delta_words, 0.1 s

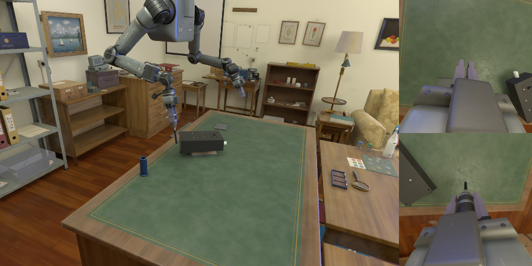R -114 448 1205, 20 96 -21, -18 -18 -97, 37. L 343 445 1768, 45 87 -20, -39 -1 -92, 10. Base. Camera 750, 2 40 92, 100 -5 0

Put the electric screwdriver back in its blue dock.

R up 1 tipaway 0 close 10 L right 0 open 1 B500500500
